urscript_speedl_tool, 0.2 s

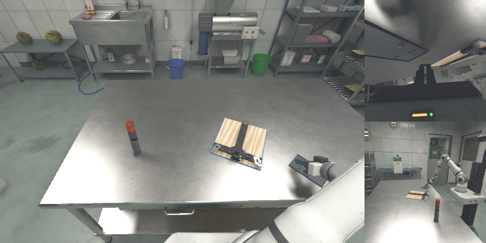R 532 674 455, -18 62 77, -98 -13 -13, 6. Base. Head 0 43. Camera 731, 0 69 73, 100 0 0

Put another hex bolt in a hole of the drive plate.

speedl(in_tool([-0.030, 0.086, 0.017, -0.43, 0.52, -0.27]), a=5)
rq_move(246)
set_base([0.000, 0.000, 0.00])
set_head([0.00, 0.00])
